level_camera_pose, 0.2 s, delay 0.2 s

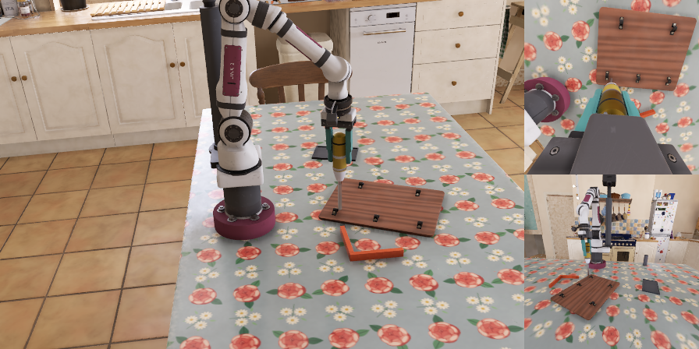R 162 634 1303, 4 100 8, 92 0 -39, 36. Camera 819, -3 46 89, 100 7 0
R541659576504600508592500461036

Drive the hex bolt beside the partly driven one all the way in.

R540659579499600501592502461026
